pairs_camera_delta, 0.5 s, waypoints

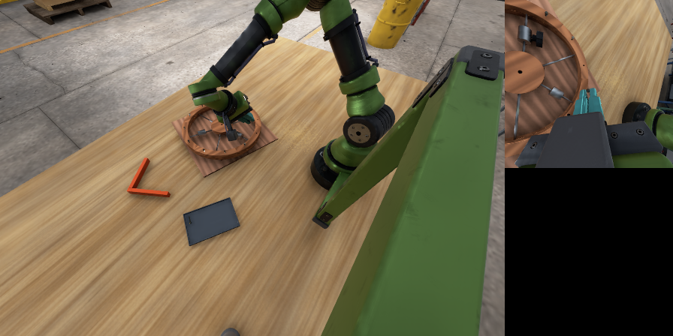R -12 -169 610, 45 2 89, 82 -41 -40, 6. Camera 534, 0 -55 -83

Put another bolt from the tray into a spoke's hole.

position x=+7 y=-25 z=+31 rotation rx=+11.1 ry=+6.6 rz=+31.8 grip=-1
